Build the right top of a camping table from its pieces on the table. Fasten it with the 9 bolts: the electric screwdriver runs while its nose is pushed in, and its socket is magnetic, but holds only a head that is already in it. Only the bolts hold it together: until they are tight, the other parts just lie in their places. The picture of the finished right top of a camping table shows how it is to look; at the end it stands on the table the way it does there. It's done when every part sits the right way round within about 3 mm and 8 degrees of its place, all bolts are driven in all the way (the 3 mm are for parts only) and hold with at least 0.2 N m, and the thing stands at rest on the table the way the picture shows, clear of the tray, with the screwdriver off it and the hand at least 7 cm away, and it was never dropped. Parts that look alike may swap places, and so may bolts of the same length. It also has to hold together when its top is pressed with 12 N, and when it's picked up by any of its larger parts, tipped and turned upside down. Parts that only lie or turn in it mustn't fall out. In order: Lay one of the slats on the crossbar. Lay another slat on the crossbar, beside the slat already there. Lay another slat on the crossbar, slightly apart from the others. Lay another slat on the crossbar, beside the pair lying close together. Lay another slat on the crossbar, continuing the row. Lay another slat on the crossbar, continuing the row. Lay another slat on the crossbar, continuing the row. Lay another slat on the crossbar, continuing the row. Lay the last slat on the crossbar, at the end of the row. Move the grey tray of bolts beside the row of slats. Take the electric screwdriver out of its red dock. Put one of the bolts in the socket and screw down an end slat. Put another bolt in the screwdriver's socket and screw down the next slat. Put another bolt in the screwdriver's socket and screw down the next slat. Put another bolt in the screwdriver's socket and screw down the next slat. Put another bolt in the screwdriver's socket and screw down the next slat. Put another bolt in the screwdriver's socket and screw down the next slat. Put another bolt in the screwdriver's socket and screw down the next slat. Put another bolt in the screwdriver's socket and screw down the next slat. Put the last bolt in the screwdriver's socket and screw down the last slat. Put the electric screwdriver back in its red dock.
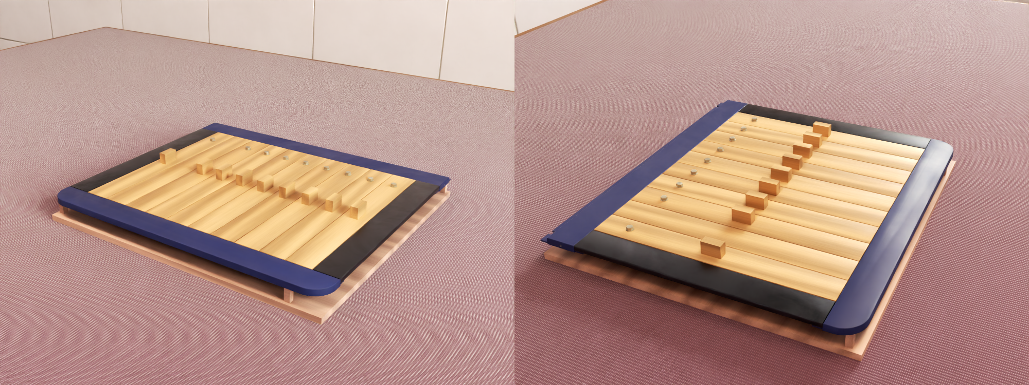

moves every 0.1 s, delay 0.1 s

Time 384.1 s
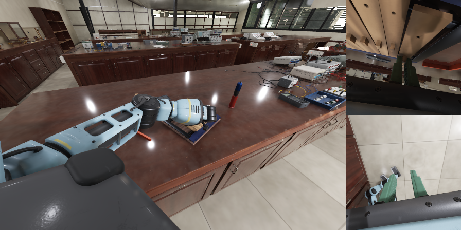C539 R614596197500600500552500415031e597516127 L516621391447564555428500430007e477561335 E538539

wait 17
L500501500
L499504500500500501500
L499507500501501501500
L499508500501501501500
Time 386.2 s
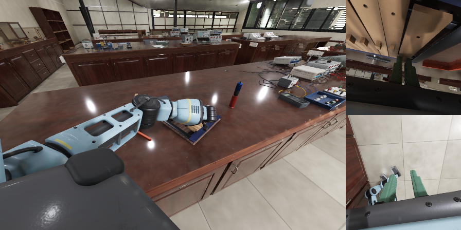C539 R614596197500600500552500415031e597516127 L515622391446564555428500430007e477562335 E538539

L499508500e503501499
L500505499500500501500
L501502499
L502501498
